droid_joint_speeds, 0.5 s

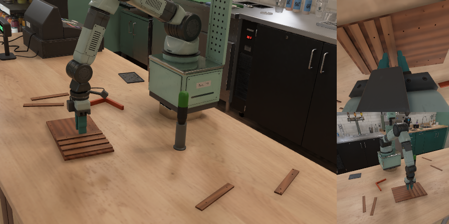R joints -8 56 -2 101 4 23 12, 483 24 46, 0 0 -100, -15 -99 0, 27. Camera 1018 1282 736, -54 -73 -41, -82 57 6

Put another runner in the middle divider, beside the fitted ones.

[0.30, -0.12, 0.03, 0.11, -0.07, 0.01, -0.24, 0.66]
